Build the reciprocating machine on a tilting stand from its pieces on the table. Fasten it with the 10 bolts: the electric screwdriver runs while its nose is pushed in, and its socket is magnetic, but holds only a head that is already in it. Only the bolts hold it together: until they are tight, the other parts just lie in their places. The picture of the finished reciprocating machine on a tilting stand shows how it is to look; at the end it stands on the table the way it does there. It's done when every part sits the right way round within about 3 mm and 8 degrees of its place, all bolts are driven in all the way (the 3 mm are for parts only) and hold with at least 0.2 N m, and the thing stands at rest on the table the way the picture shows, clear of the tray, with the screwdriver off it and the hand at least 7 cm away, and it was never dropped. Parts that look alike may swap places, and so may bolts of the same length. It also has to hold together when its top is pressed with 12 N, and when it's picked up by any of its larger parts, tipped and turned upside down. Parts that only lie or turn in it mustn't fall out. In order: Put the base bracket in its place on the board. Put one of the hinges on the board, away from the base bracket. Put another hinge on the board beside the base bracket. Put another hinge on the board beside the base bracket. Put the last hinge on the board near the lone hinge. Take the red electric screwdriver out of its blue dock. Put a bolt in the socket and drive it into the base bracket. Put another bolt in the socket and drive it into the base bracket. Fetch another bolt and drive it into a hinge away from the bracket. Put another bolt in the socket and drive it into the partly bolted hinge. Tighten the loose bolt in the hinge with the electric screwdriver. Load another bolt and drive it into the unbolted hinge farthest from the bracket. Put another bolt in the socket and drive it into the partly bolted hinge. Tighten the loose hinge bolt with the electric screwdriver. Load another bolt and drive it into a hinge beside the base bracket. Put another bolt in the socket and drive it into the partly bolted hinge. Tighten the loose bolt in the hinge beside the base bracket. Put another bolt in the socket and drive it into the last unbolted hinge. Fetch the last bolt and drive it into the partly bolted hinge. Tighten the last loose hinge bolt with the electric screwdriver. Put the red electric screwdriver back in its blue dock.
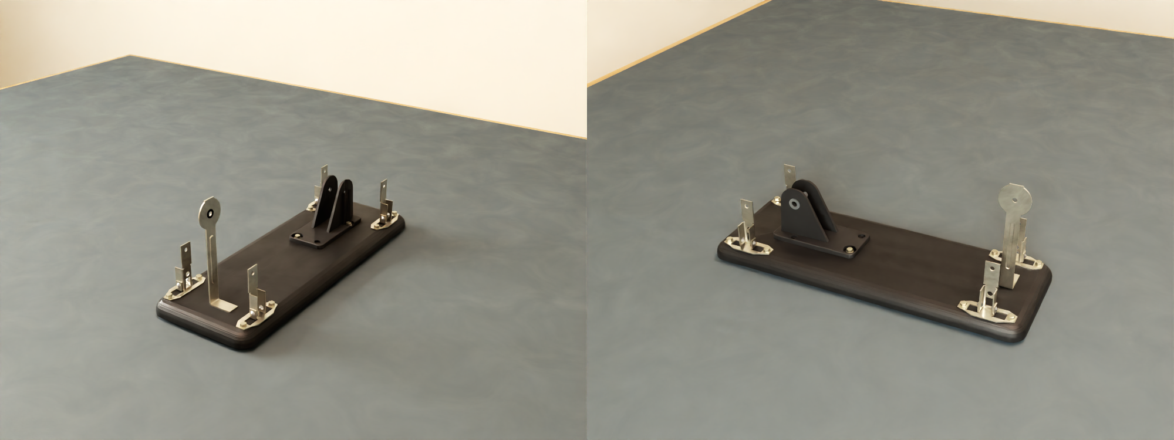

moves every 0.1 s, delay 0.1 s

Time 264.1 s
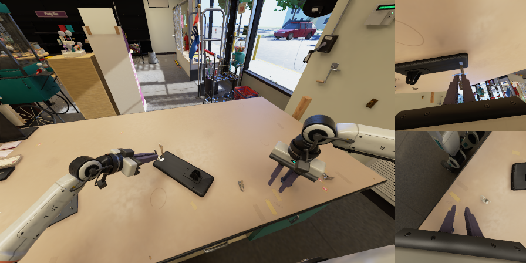C539 R576620314495600496432500573028e634538267 L454618352550556566419502559011e396591237 E486540

hold
L500500500
hold
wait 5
L500503500
L500510500e508508497
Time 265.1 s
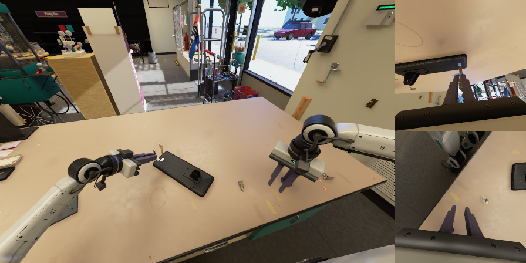C539 R576619314496600496432500573028e634538267 L453618353549555568418501558011e396591236 E486540

L500517499500501499500e512513495
L500519499
L500517500
L500513500
L501508500
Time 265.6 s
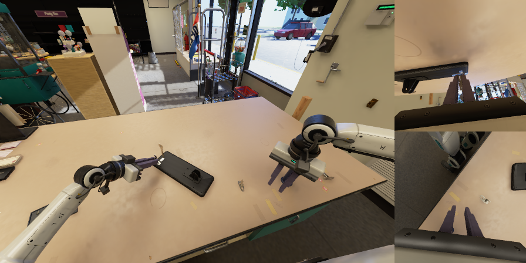C539 R576619314496600496432500573028e634538267 L453626352550555567419502558011e400595234 E486540

L500504500
L500501500
hold
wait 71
L500501500
L501504501
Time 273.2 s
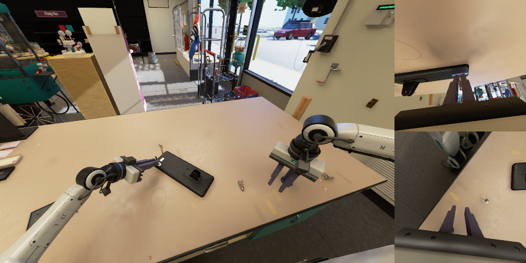C539 R576619314496600496432500573028e634538267 L453628352550555567419502558011e400596234 E486540

L501506501500499500500
L501505500
L500503500
L500503500
L500503499
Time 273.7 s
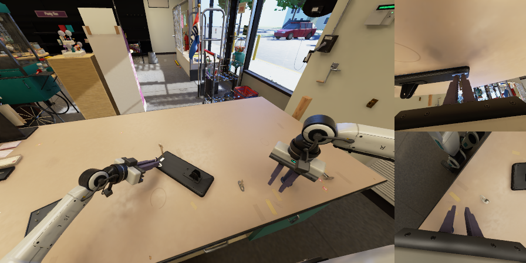C539 R576619314496600496432500573028e634538267 L453631353549555568418502558011e401597234 E486540

L500502499
L500502500
hold
hold
hold
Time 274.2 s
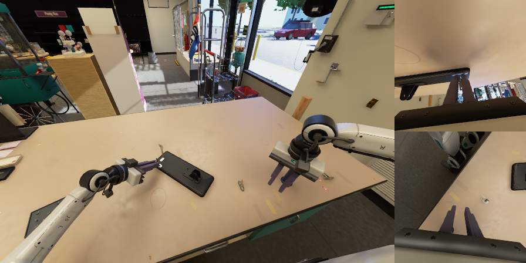C539 R576619314496600496432500573028e634538267 L454632353549555568418502558011e402597233 E486540

hold
hold
hold
hold
hold
hold
hold
hold
hold
hold
hold
hold
hold
hold
hold
hold
hold
hold
hold
hold
hold
hold
hold
hold
hold
L500500500500500500516
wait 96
R503491504 L498493497
R506477509 L496485494
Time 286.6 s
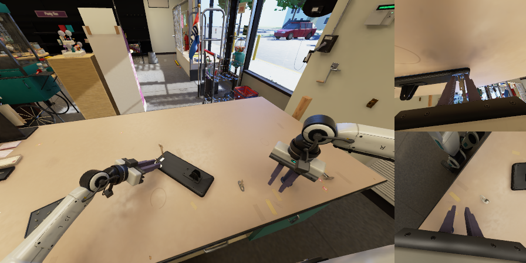C539 R576619314496600496432500573028e634538267 L454632353549555568418502558027e402597233 E486540

R509465513501499499500 L496479493
R511458515 L498475495
R511456516501499499500 L498476498
R509456516 L499480500e503501503
R510456517500498499500 L500485501
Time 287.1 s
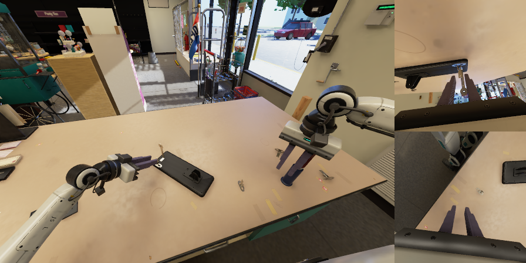C539 R581600321496600498431499572028e634536268 L452620350549555568418502557027e398595232 E486540

R511457519501498499500e494490513 L500490500
R515461524501498499500 L499494500e500499502
R520467530501498498500e491490517
R523478535502498498500
R525489538502497498500 L500499501
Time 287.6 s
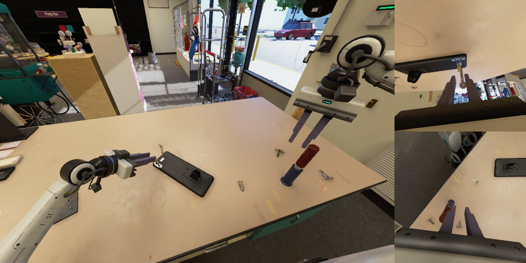C539 R589578334498600499429499570028e630532275 L452616350549555568418502558027e399595233 E486540

R527505538502497498500
R527519538503497498500
R524530534503498497500
R520536529502498497500
R516540524502498498500
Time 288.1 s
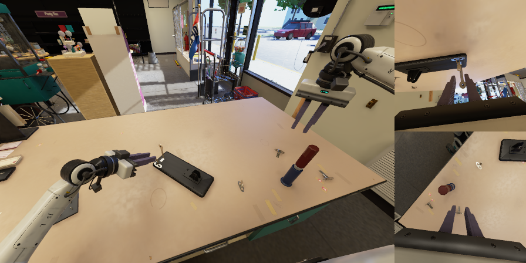C539 R601580352500600501425499566028e626532283 L452616350549555568418502558027e399595233 E486540

R515544520e497506505
R513547517502499499500 Le500503501
R511548516502498499500e495510507
R510549515 Le499503501
R510547516502499499500e491510510 L500499500
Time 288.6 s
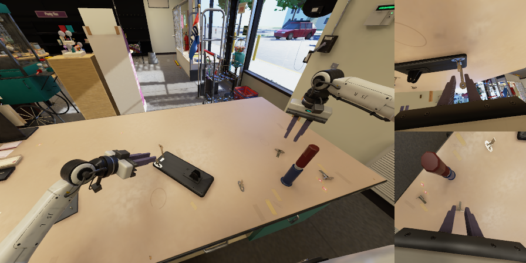C539 R610606365502600503423500564028e622537288 L452616350549555567418502558027e399596233 E486540

R511546515502499499500
R510541514502499499500
R508538509
R505531505
R502523503
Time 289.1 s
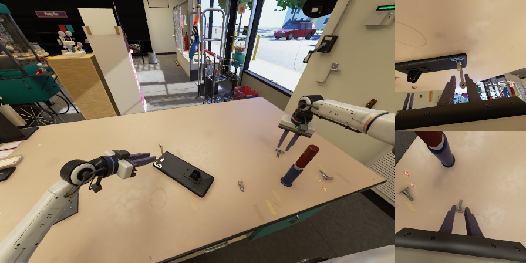C539 R616630372503600505422500563028e615544295 L452616350549555568418502558027e399596233 E486540

R501516502
R500509501
R500504500
hold
hold
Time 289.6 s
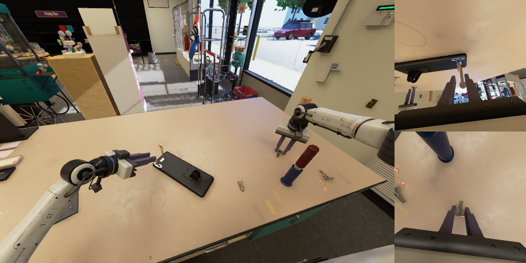C539 R616637373504600505422499563028e613547297 L452616350549555568418502558027e399596233 E486540

hold
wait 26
R500502501
R500505502
R500508502
R500509501
